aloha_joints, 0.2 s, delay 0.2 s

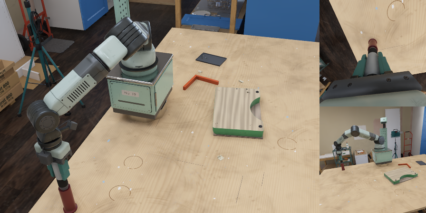R joints 65 62 -51 81 52 62 -33, -41 -601 931, 1 0 -100, 100 -7 1, 32. Camera 557 -1236 1749, -30 76 -58, 94 34 -5
[1.143, 1.089, -0.894, 1.417, 0.911, 1.080, -0.581, 0.34]

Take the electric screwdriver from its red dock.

[1.138, 1.083, -0.902, 1.418, 0.902, 1.084, -0.574, 0.00]
